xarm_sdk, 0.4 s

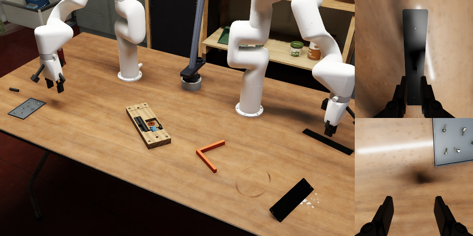R 435 -479 96, 0 0 -100, -12 -99 0, 62. L 122 695 65, 0 0 -100, 96 -27 0, 20. Camera 1548 772 1049, -71 -39 -58, -48 88 0
right.set_servo_cartesian([435.0, -479.5, 95.6, 180.0, 0.2, -7.0])
right.set_gripper_position(595)
left.set_servo_cartesian([122.1, 695.0, 65.4, -180.0, 0.0, 74.2])
left.set_gripper_position(193)

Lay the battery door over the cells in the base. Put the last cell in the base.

right.set_servo_cartesian([442.0, -579.2, 95.6, 179.8, 0.2, 0.3])
left.set_servo_cartesian([122.9, 694.7, 65.4, -179.9, -0.2, 74.1])
